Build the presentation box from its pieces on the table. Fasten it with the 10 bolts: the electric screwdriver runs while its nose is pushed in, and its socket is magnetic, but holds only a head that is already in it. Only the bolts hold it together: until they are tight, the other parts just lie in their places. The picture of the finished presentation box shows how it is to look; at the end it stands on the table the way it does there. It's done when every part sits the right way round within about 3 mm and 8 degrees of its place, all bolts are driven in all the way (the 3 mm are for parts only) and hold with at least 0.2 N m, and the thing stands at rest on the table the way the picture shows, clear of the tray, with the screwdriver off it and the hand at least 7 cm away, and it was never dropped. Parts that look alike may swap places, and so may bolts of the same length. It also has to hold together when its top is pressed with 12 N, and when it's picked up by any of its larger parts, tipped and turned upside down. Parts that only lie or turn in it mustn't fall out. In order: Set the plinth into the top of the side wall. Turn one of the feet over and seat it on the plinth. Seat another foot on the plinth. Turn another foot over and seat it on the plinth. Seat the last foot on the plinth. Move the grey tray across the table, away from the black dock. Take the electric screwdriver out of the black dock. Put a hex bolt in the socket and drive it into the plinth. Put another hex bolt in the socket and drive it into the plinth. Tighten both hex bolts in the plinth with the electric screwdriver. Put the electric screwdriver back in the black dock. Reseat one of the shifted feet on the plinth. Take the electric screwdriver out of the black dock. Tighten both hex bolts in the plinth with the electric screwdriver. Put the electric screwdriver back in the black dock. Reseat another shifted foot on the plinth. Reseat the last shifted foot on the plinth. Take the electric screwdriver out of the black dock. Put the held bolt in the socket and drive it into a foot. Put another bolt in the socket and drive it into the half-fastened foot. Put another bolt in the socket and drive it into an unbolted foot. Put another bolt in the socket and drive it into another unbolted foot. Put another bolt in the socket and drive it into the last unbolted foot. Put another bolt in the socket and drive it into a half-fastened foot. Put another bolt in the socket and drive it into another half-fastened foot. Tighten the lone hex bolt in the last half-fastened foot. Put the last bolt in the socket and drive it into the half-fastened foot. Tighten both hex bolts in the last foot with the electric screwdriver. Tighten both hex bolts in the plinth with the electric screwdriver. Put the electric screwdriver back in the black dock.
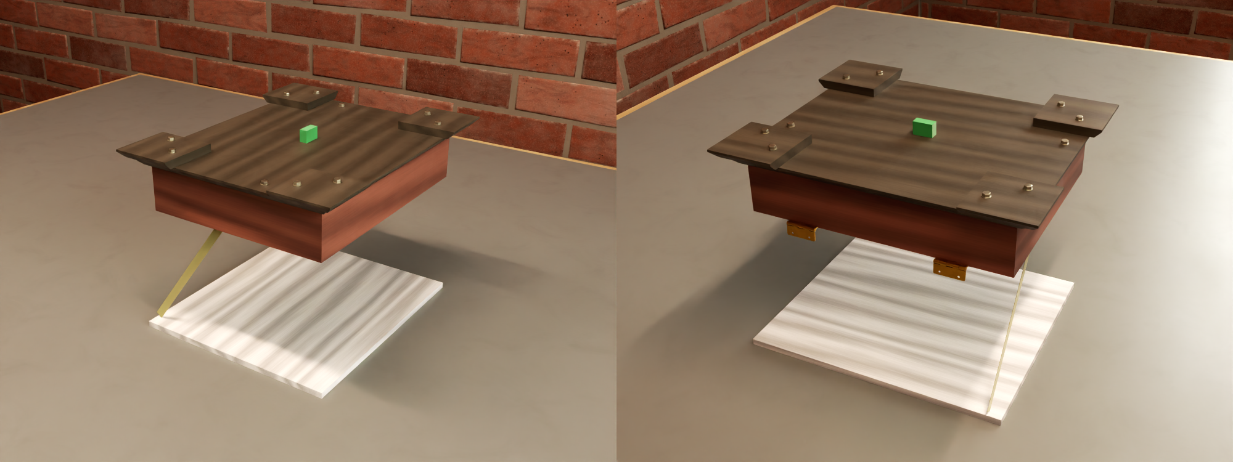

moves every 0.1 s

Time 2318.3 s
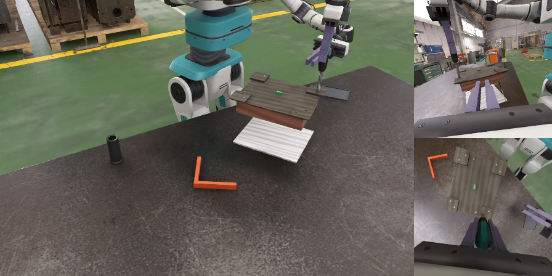C537 R593625521497600501538500592027e521571520 L596648565431514429428500569013e611638682

hold
hold
hold
hold
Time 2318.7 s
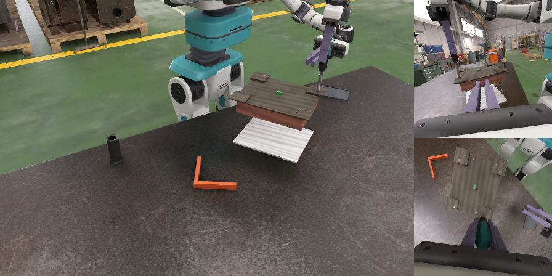C537 R593625521497600501538500592027e521571520 L596648565431514429428500569013e611638682

R499498501
R499496500
R499493500
R499490500
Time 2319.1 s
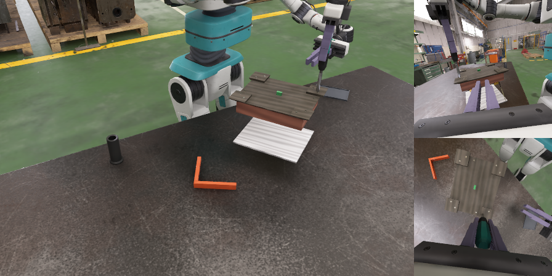C537 R593623521496600502538500592027e521570521 L596648565431514429428500569013e611638682

R500493501499507500500
R501497501499516500500
R501499501499529500500
R500499502498541500500
